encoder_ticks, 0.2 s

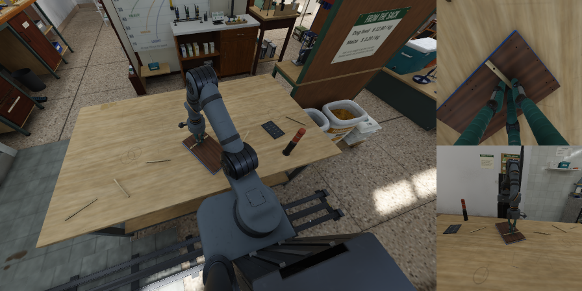R joints -5 -10 49 106 -7 29 70, 576 106 32, 0 0 -100, 89 45 0, 18. Torso joints 745. Base. Camera 8 148 807, 54 -16 -83, -29 -96 0
1995,1938,2609,3249,1969,2380,2843,18,745,0,0,2048

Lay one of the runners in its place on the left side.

1995,1938,2609,3249,1969,2380,2844,33,745,0,0,2048
